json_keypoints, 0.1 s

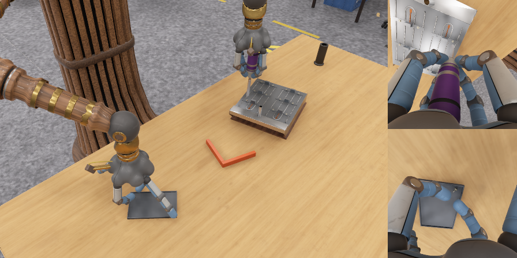R 687 -359 783, -1 0 -100, -22 98 0, 12, tips 0 -16 163, 146 0 158, 0 16 162, -146 0 157. L 638 220 952, 3 4 -100, -15 -99 -5, 18, tips 0 19 177, 24 0 178, 1 -18 177, -15 0 177. Base. Camera 1260 -660 1630, -53 51 -68, 69 72 0
{"right": {"points": [687.9, -358.6, 903.3, 690.7, -375.0, 783.3, 683.7, -343.3, 783.2], "thumb": [0.0, -16.4, 162.7], "index": [145.8, -0.3, 157.7], "middle": [0.3, 15.7, 162.3], "ring": [-146.0, -0.3, 157.2]}, "left": {"points": [634.6, 215.5, 1071.4, 635.6, 201.8, 950.7, 641.1, 239.0, 952.4], "thumb": [0.0, 19.4, 176.6], "index": [23.6, 0.2, 177.6], "middle": [1.5, -17.9, 176.5], "ring": [-15.2, 0.3, 177.4]}, "base": [0.0, 0.0, 0.000]}

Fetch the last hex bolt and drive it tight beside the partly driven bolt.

{"right": {"points": [683.1, -358.4, 890.8, 685.3, -375.0, 770.8, 679.2, -342.6, 770.7], "thumb": [0.0, -16.7, 162.4], "index": [146.1, -0.3, 157.4], "middle": [0.2, 16.0, 162.5], "ring": [-145.6, -0.3, 157.9]}, "left": {"points": [634.4, 215.4, 1072.5, 636.5, 209.1, 952.2, 639.9, 231.4, 953.2], "thumb": [3.0, 3.4, 166.6], "index": [-13.4, -0.6, 150.6], "middle": [9.5, 5.1, 160.6], "ring": [-6.4, -0.5, 173.1]}}
